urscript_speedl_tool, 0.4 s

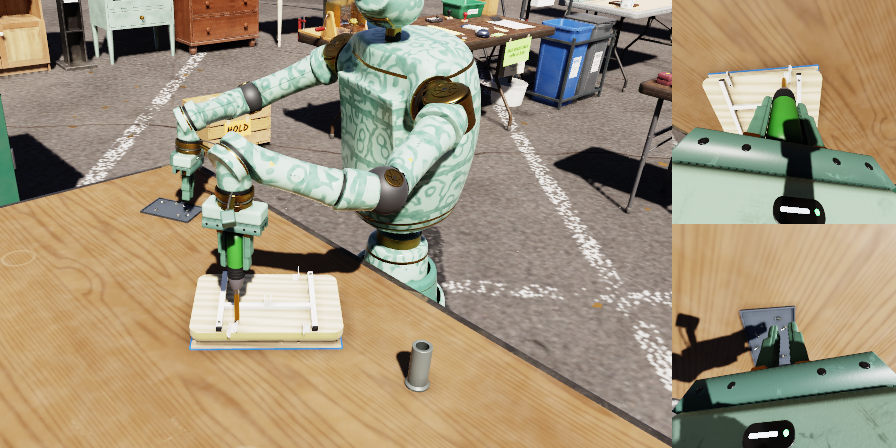R -353 775 1602, -6 100 -7, -15 -8 -99, 14. L -151 649 1066, 0 100 0, -97 0 22, 33. Base. Camera 849, 3 47 88, 100 -6 0

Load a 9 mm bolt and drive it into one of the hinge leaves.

speedl(in_tool([-0.060, -0.015, 0.049, 0.27, -0.14, 1.86]), a=5) # right
rq_move(223) # right
speedl(in_tool([0.000, 0.000, 0.000, 0.00, 0.00, 0.00]), a=5) # left
rq_move(201) # left
set_base([0.000, 0.000, 0.000])
